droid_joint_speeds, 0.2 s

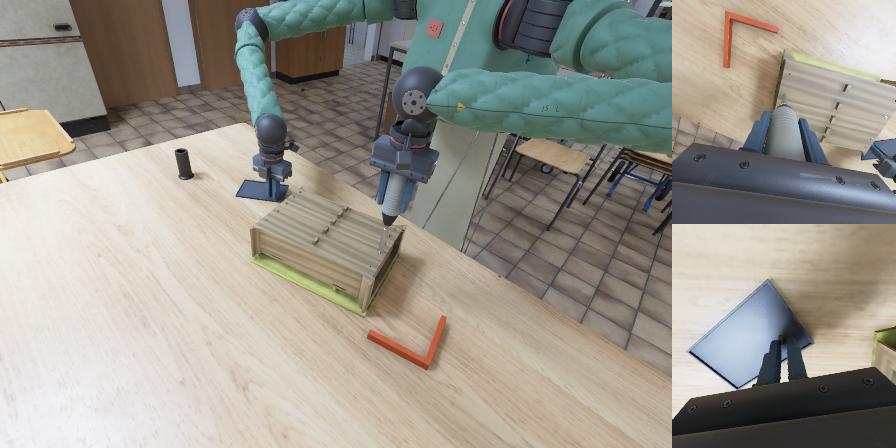R joints 72 37 -103 108 -112 73 -131, 660 -83 16, 0 0 -100, -45 89 0, 10. L joints 89 70 -99 127 83 -83 -94, 599 349 244, 2 0 -100, 48 -88 0, 37. Torso joints 744. Base. Camera 1028 725 621, -48 -61 -63, -83 55 9

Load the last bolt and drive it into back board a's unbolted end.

[0.00, 0.00, 0.00, -0.01, 0.00, 0.00, -0.01, 1.00, -0.01, -0.01, 0.00, -0.03, 0.00, 0.01, -0.03, 0.76, 0.000, 0.000, 0.000, 0.00]
